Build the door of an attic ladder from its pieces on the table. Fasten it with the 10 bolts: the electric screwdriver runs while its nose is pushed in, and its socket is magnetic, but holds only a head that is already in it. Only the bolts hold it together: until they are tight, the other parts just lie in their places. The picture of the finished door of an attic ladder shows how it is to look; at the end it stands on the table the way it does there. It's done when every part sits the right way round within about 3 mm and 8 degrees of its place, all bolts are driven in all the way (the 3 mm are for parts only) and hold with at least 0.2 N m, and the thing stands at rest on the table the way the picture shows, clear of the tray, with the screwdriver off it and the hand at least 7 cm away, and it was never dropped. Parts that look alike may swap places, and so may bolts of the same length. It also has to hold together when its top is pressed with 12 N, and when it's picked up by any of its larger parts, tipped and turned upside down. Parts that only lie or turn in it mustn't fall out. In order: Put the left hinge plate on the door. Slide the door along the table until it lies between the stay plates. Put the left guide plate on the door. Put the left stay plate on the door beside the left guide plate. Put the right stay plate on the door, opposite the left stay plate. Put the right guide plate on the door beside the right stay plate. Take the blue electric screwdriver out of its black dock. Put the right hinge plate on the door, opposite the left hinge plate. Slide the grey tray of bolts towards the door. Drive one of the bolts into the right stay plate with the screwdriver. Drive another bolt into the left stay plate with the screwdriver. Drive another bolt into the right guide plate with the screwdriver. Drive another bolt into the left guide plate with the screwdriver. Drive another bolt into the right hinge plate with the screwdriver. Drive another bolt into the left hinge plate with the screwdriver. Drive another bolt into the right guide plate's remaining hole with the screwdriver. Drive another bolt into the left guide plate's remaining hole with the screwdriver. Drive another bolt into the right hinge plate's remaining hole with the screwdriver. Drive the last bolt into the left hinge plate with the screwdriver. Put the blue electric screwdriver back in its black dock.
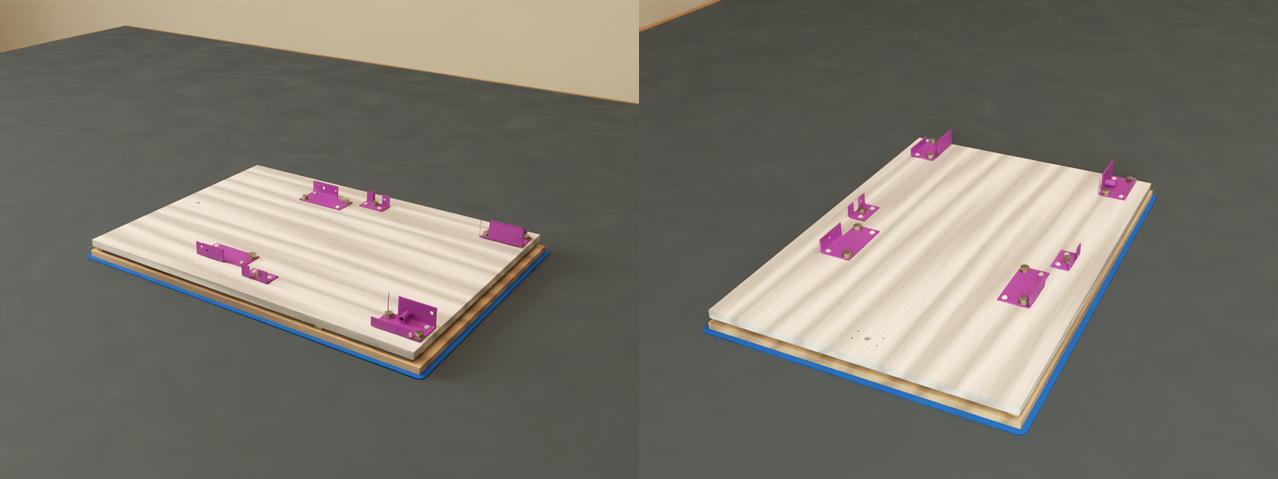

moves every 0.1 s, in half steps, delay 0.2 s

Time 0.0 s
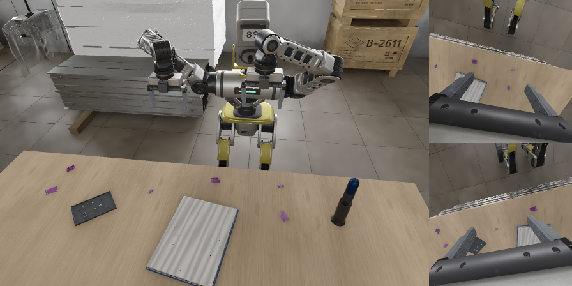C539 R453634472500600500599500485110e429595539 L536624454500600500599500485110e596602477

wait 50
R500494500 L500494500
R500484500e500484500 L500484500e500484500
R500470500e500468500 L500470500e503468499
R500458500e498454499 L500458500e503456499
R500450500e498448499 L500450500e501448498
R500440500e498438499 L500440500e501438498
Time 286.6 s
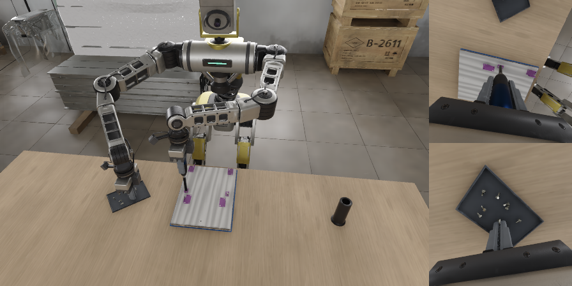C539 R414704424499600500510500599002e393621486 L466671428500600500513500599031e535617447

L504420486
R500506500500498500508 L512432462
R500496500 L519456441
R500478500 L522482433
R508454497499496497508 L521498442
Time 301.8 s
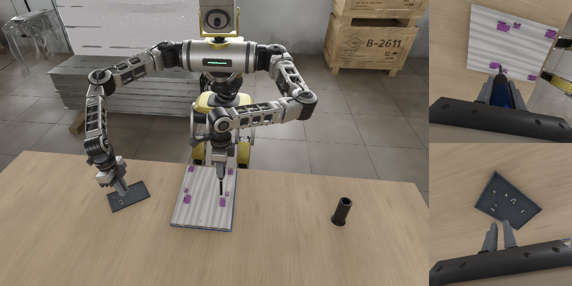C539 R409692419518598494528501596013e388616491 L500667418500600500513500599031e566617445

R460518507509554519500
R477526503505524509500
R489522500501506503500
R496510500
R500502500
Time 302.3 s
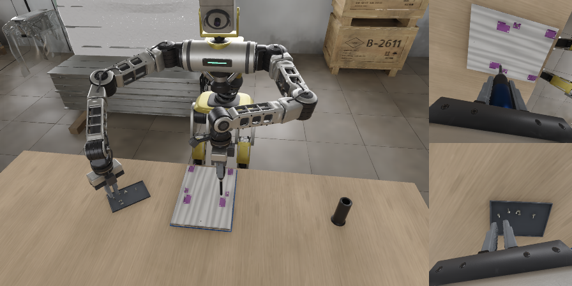C539 R398696421499600500570500571013e391615487 L500667418500600500513500599031e566617445

hold
hold
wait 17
R500506500500500500497 L500502500
R500520500500500500508 L500506500
R500528500500500500508 L501510498
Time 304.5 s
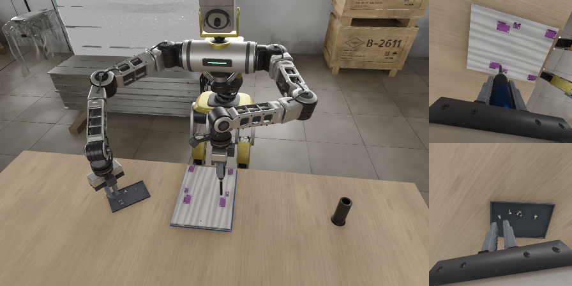C539 R398697420499600500570501571013e391616487 L500667418500600500513500599031e567617445

R499528502 L501510498
R500524500 L500510500
R500520500 L500506500
R500512500 L500504500
R500504500 L500504500
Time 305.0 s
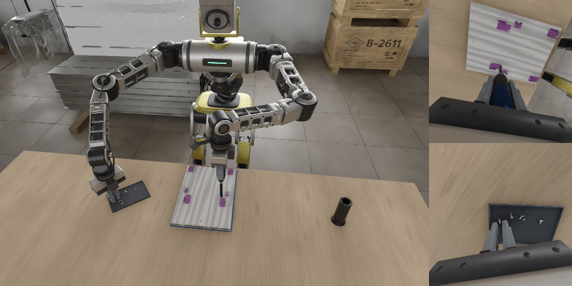C539 R398703420499600500570501571009e392619486 L500670418500600500513500599031e567618445

R500502500 L500506500
L501508498
L501510498
hold
hold
hold
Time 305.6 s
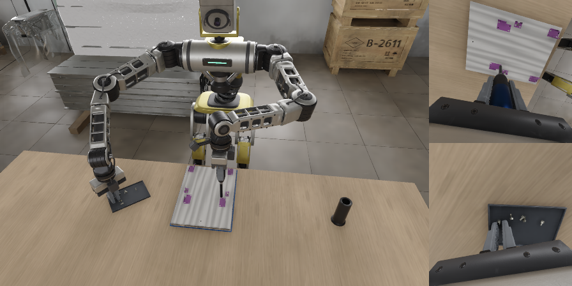C539 R398704421499600500570501571009e393620486 L500670418500600501513499599031e566619445

hold
hold
hold
hold
hold
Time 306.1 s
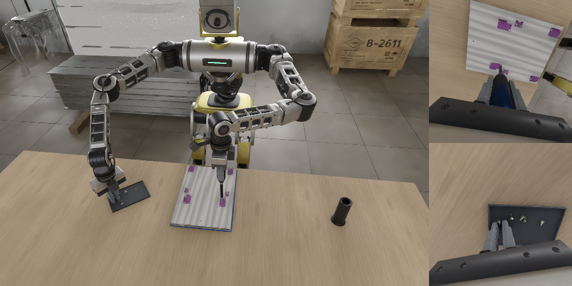C539 R398704421499600500570501571009e393620486 L500670418501600500513500599031e566619445

hold
hold
L500502500
L501500498
R499498497 L500498496
L501496494
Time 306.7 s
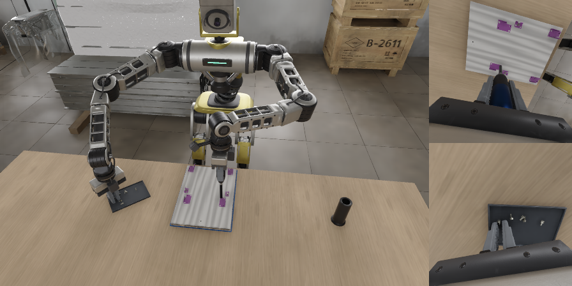C539 R398704421499600500570501571009e393620486 L500671418500600500513500599031e566619445

R500500496 L502496496
R501502498 L503496499
L504498502
R500502500 L501498503
hold
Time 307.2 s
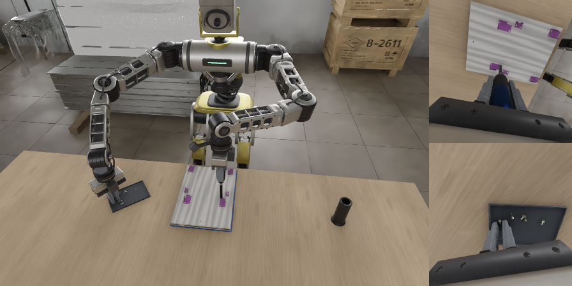C539 R398704420499600500570501571009e393620486 L500671418499600501513499599031e566619445

L497500501
hold
L498498499
L499498497
hold
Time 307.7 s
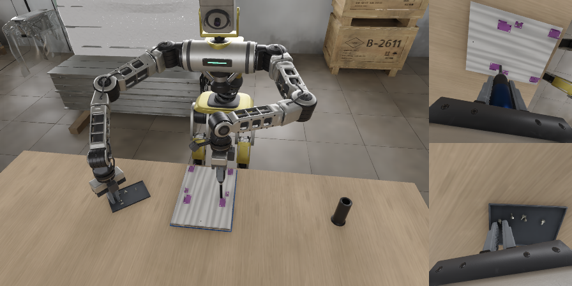C539 R398704420499600500570501571009e393620486 L499671418500600500513500599031e566619445

L501500498498500499500
L502500501
L503502499
L503504499
hold
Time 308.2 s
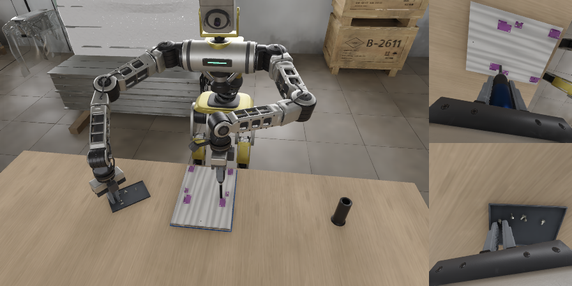C539 R398704420499600500570501571009e393620486 L499671418500600500513500599031e566619445

hold
hold
hold
hold
hold
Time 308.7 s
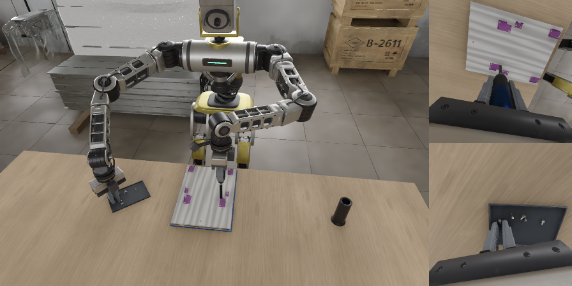C539 R398704420499600500570501571009e393620486 L500671418499600500513500599031e566619445

hold
hold
hold
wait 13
R500502500500500500497 L501504498
L501510498
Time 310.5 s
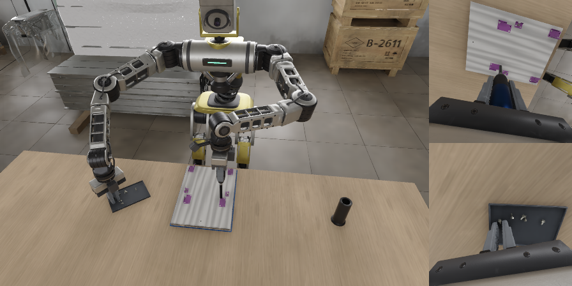C539 R398704420499600500570501571009e393620486 L500671418499600500513500599031e567619445

R498502499500500500497 L501514498
L501516498
L501516498
L501516498
hold
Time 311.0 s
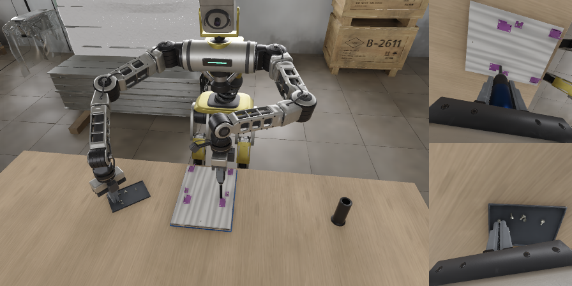C539 R398704420500600500570501571002e393620486 L499672418499600500513500599031e566619445

R501502498500500500508 L503518499
R501494498
R503476499 L503520499
R508456497501496498508
R521440496499484493500
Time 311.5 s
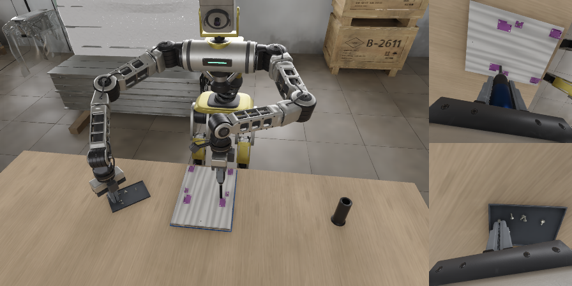C539 R398704420499600500570501571002e393620486 L499672418500600500513500599031e566620445

R537442494495462487500 L501520498
R551466494488432477500
R562490492479412469500
R564500493471404468500
R563498495463404471500
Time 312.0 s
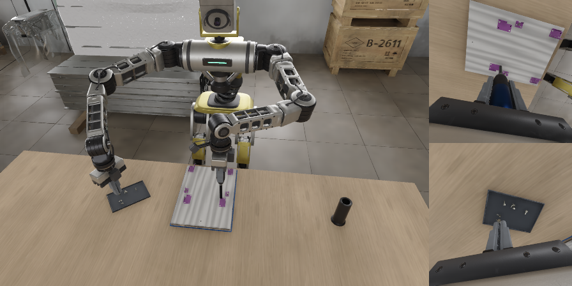C539 R405691419509599496548499588002e389615489 L499672418500600500513500599031e566620445

R563498495457406473500
R561498494450408474500
R560496493443412475500
R560494493438416477500
R559494491432420481500
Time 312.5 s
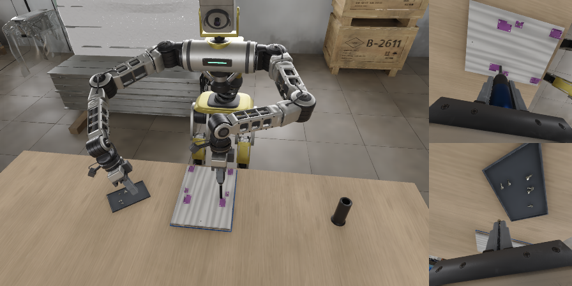C539 R422690418543589486467530590002e387622494 L499672418500600500513500599031e566620445

R560496491425424482500
R558496492420428483500
R558494492417434486500
R558492492412440486500
R559492495408446486500
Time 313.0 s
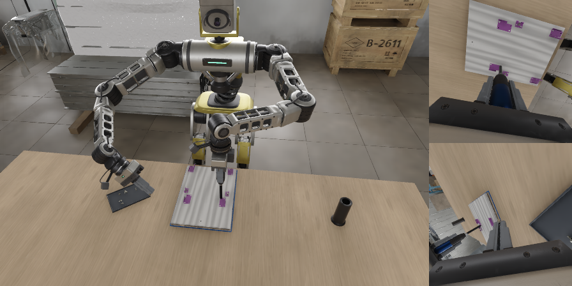C539 R438689416571567477435574515002e388634498 L499673418500600500513500599031e566620445

R559492495403454488500
R558492492400460489500
R557492494397466490500
R560494493404474491500
R565500491420484493500
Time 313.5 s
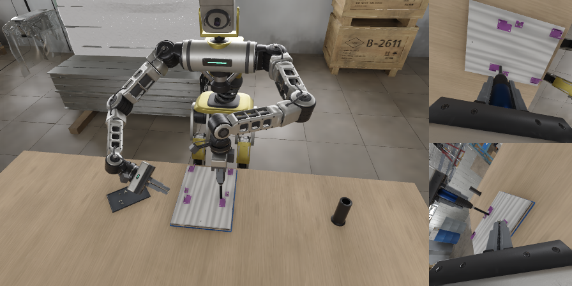C539 R454686415589535471456553427002e396649500 L499673418500600500513500599031e566620445

R567504488443490497500
R553508488470496498500
R535508489
R516506494
hold
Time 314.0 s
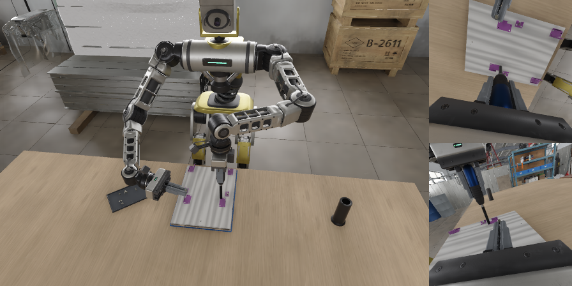C539 R470686412595512470470500405002e410660497 L499673418500600500513500599031e566620445

hold
hold
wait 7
L503512499
L503500499
L501482498
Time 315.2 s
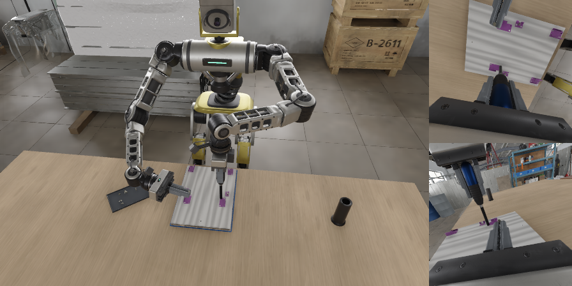C539 R472686412595512470470500405002e411660497 L499673418500600500513500599031e566620445

L501462498
L502442496
L500422500
L492414499
R500500500 L468424493
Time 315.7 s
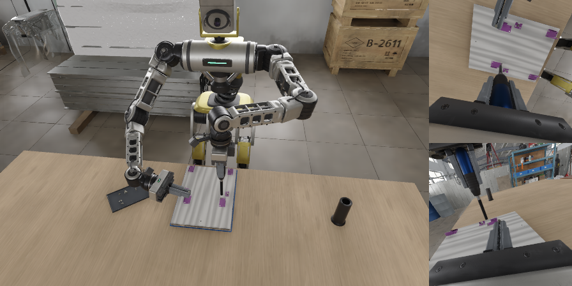C539 R472687412595512470470500405002e411660497 L500664417500600500513500599031e566616445

L440444487
L418470482
L410488481
L414498482
L424502484
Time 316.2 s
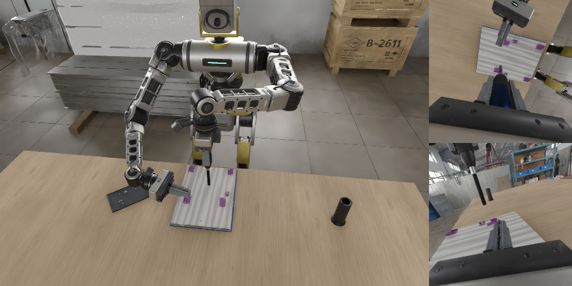C539 R472686412595512470470500405002e411660497 L486649414501600500513500599031e554607444

L446506489
L468510493
L488508497
hold
hold
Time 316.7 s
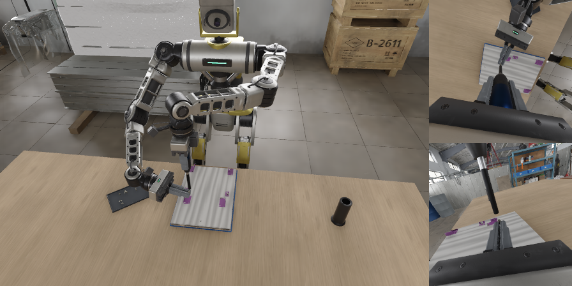C539 R472686412595512470470500405002e411660497 L472651412500600500513500599031e534605447

hold
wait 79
L498502499
L496510498
L496512498
L498512499
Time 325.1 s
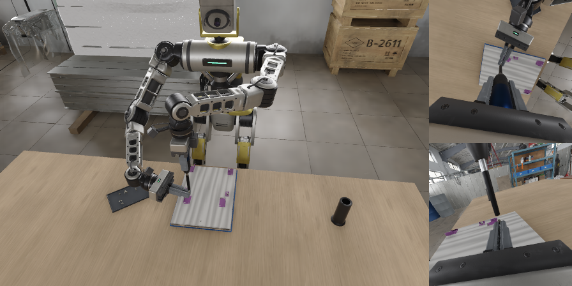C539 R472687412595512470470500405002e411660497 L471651412500600500513500599031e534606447

L500510500
L500510500
L502510501
L501514503
R500494500498500499508 L501514503
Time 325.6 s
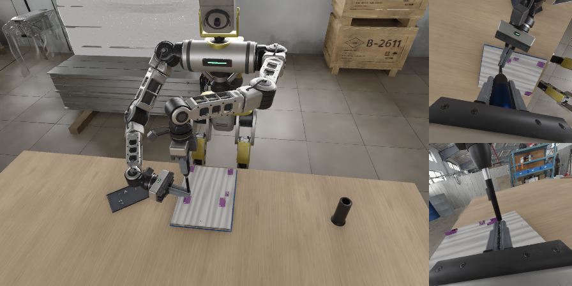C539 R472687412595512470470500405002e411660497 L471654411500600500513500599031e533607447

L499512502
L500510500
hold
L503504499
L500500500
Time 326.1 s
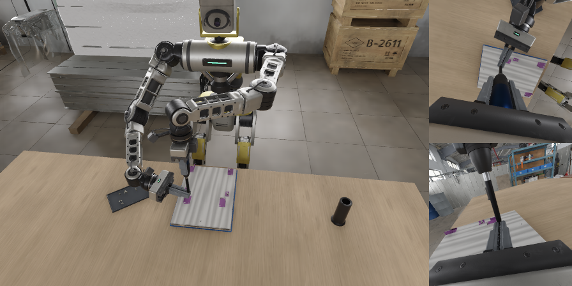C539 R471687412594513470469500405002e411660497 L471656412500600500513500599031e533608447

L498498499
L498498499
hold
hold
hold
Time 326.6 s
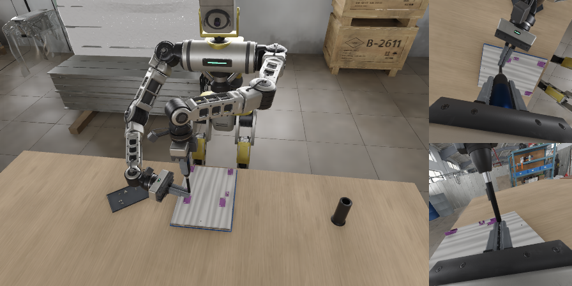C539 R471687412594512470470500405002e410660497 L471655412501600500513500599031e533608447

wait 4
R502500501500498500514
R502500501500498500511
hold
hold
L500496500
L500494500
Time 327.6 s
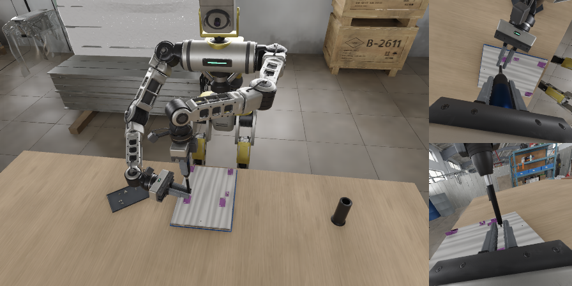C539 R472686412595512471470500404013e411660497 L471656412500600500513500599031e533608447

L500492500
R500500500 L499488502
L499484502
L500482500
L500482500
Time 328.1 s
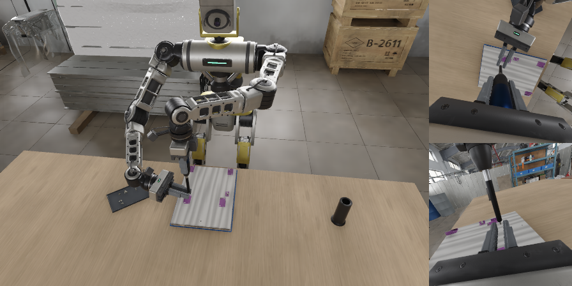C539 R472687412595512471470500404013e411660497 L471654412500600500513500599031e533607447

L500488500
hold
hold
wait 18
R497500501500500500504 L501498503
R481500505 L495500515
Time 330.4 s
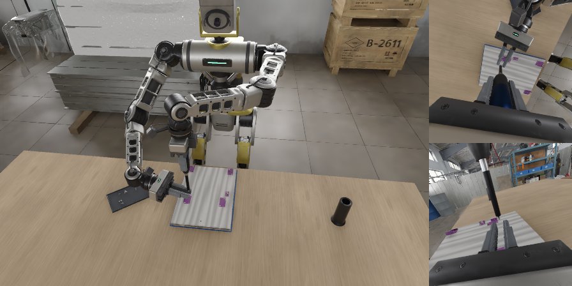C539 R472687412595512471470500404013e411660497 L471651412500600500513500599031e533606447

R460500511503502499497 L490504533
R442502518523504501500 L484516547
R435504524549508504500e440468522 L482532551
R443504521571514507500 L487550536
R456508516588522508500 L494558515
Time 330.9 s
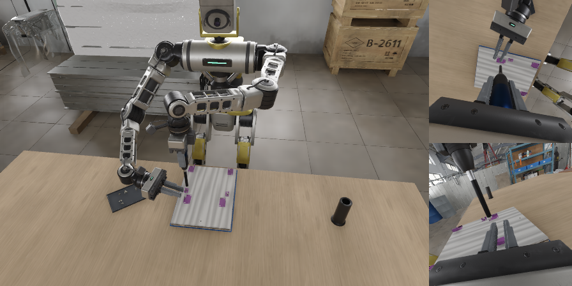C539 R462687414594516470468511406014e406659499 L468654419500600499513501599031e535607447

R464508513596530509500 L499552502
R464506513596536509500 L503536499
R461506514594542510500 L501518498
R461508514591548511500 L500506500
R464508513587554512500
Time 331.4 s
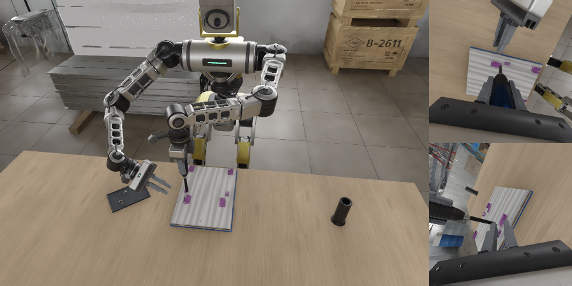C539 R451689419584546473446569452014e392645502 L467666422500600500513500599031e535614447

R464508513582560512500
R462508512579564515500
R462506512576568516500
R461504514571574518500
R461504516566578520500
